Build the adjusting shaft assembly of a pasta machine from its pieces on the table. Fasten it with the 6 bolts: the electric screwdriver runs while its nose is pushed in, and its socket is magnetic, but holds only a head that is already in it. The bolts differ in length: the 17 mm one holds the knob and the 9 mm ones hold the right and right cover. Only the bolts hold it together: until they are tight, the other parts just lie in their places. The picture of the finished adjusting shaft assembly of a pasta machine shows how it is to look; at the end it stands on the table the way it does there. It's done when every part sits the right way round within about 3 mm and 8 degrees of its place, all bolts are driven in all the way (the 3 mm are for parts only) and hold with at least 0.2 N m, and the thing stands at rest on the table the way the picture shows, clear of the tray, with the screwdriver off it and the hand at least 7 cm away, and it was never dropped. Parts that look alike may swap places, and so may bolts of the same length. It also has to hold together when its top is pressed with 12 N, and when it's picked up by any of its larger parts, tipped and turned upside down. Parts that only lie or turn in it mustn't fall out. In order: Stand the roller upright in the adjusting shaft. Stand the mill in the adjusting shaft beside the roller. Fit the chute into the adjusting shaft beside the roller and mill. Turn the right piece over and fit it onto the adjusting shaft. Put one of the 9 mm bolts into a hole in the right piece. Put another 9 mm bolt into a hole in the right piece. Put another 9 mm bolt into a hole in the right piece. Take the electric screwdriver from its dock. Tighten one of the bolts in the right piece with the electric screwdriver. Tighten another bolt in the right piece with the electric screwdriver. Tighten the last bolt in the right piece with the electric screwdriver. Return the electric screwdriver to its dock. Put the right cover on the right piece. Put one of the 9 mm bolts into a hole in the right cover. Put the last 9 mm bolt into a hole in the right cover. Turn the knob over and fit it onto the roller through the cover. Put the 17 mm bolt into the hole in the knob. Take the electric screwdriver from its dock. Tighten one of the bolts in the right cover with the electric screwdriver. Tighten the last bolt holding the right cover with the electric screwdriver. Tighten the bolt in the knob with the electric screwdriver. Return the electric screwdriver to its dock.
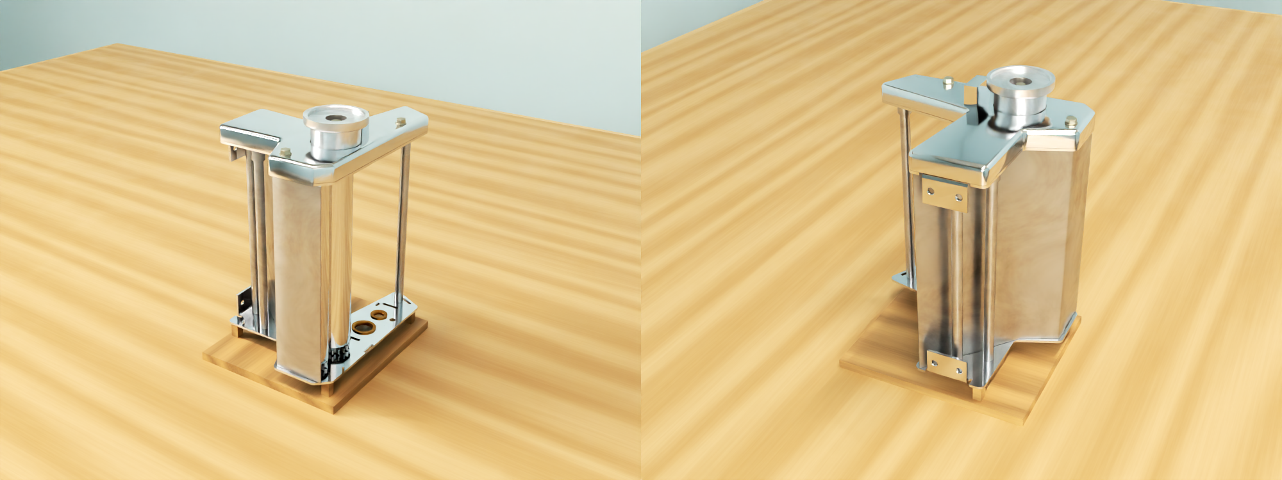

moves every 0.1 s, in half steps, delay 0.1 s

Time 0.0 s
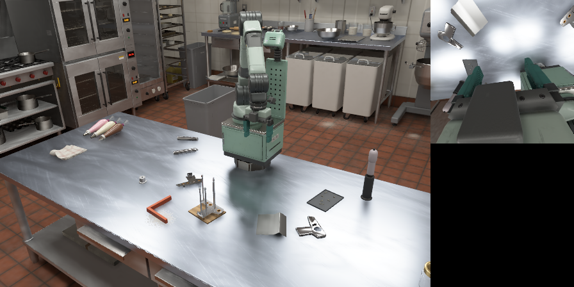C525 R537658596500600500419500559094e535553663

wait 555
R498500499500500500460
R491504495500498500460
R483510490501494498460
R468518479501488498469
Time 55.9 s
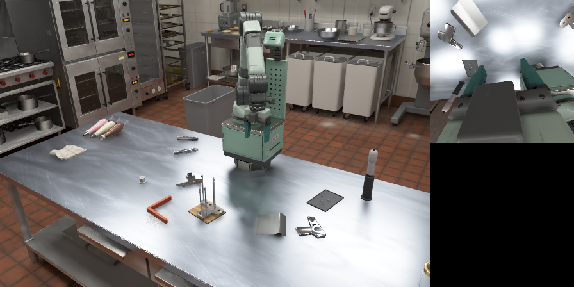C525 R536659595500600500418500558070e535553662

R452524470499484497500
R439530470499480497500
R428536468499476497500
R424538468499474497500
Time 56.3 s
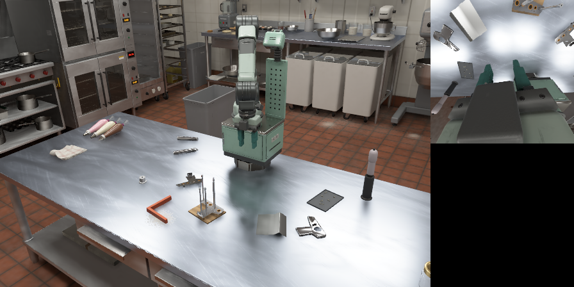C525 R525665589502600501411502546046e531556654

R420538470498474499500
R421538469498474499500
R422538467498472499500
R422540467499472502500
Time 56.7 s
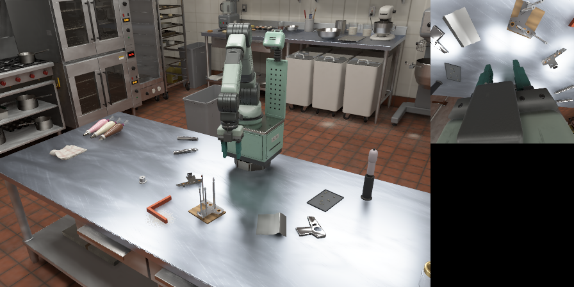C525 R508673582504600501404504528046e522562644

R425538466498472503500
R423540465498472503500
R425538466498472503500
R433534468498474503500
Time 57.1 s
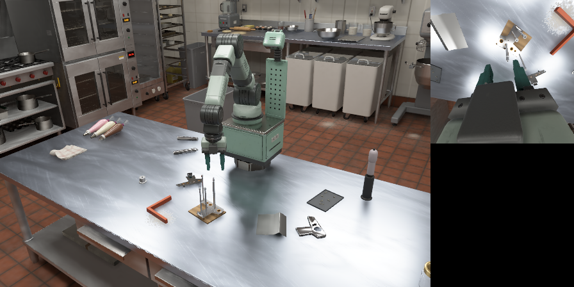C525 R491682574502600500400502506046e512571635

R442528472498478503500
R458520481499484502500
R476512489499490502500
R489506496
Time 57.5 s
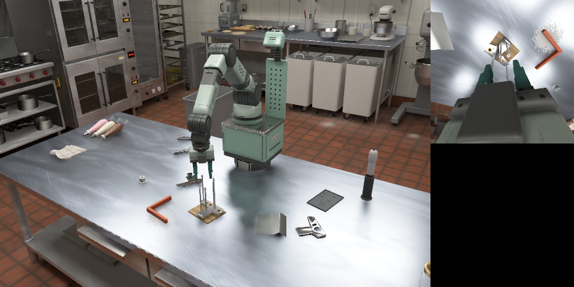C525 R480687569501600500400501491046e504579630

R497502498
hold
hold
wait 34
R498506499
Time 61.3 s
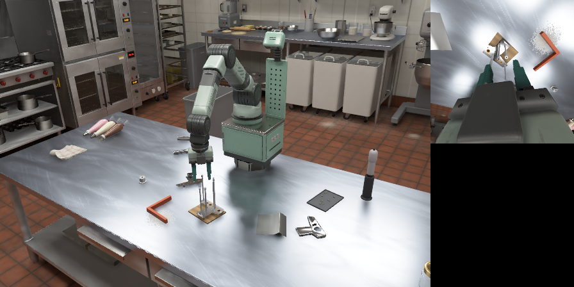C525 R479688568500600500400500490046e503580629

R498512499
R499522497
R499532497
R501540498
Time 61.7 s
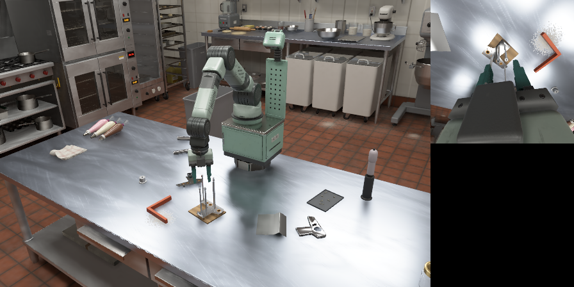C525 R479691568500600500400500490046e502581628

R500542500
R500536500
R500526500
R500516500
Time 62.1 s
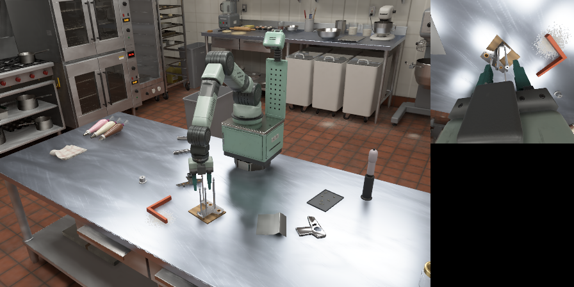C525 R479699568500600500400500490046e501586625

R500510500
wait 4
R500500500500500500460
R500500500500500500460
R500500500500500500460
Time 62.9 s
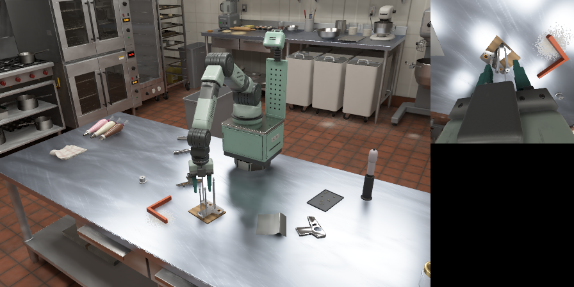C525 R479701568500600500400500490046e501587624

hold
R500500500500500500468
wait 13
R501500498500498500500
R501500498500496500500
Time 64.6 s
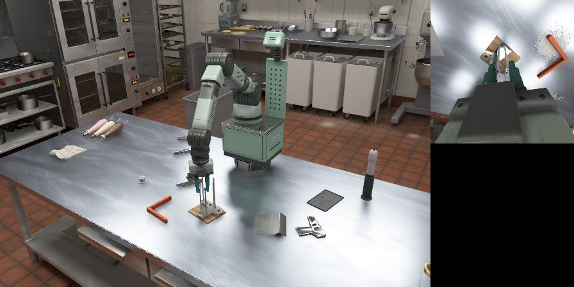C525 R479701568500600500400500490030e501587624

R503500499500490500500
R505500499500484500500
R507502500500482500500
R510502499500478500500
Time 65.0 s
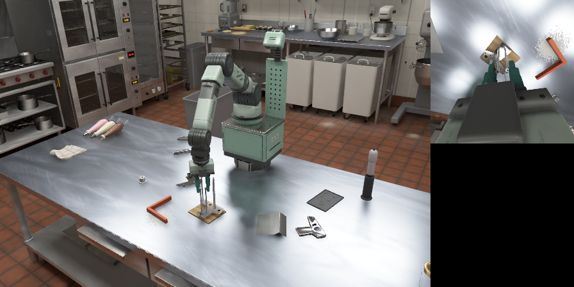C525 R479701568500600500401500484030e500587624

R509502501502478501500
R506500501502480501500
R504500500500486500500
R503500499500490500500
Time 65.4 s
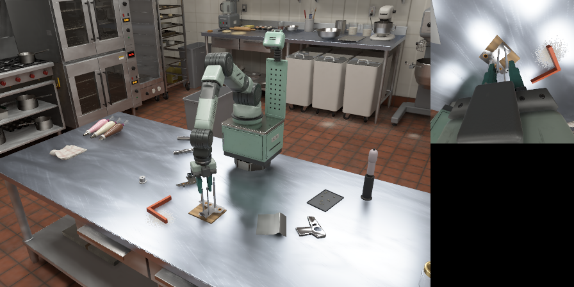C525 R481701568500600500405500469030e500587624

hold
R500500500
hold
hold
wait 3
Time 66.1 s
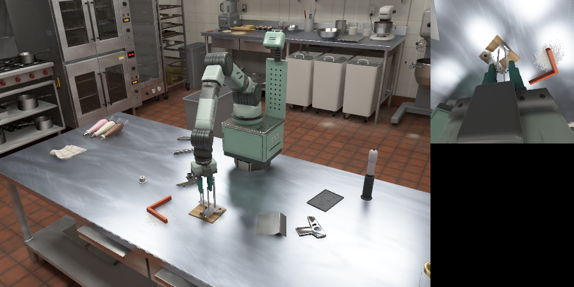C525 R481701567500600500406500465030e500587624

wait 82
R500500500500500500515
hold
hold
hold
hold
